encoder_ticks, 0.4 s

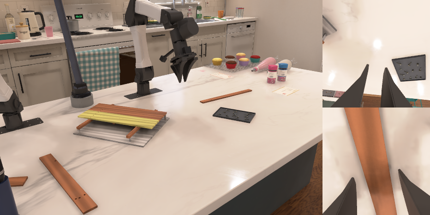R joints -37 23 100 57 90 86, 376 -480 783, 1 -1 -100, 84 -54 1, 60. L joints -2 -10 112 54 86 -10, 348 307 893, 42 -6 -91, 14 99 0, 22. Camera 1176 -420 1209, -75 55 -37, 60 80 -3
1632,2307,3181,2698,3073,3031,60,2020,1934,3321,2659,3022,1937,22

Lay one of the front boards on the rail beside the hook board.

1632,2319,3195,2678,3073,3031,60,2020,1934,3321,2659,3022,1937,22
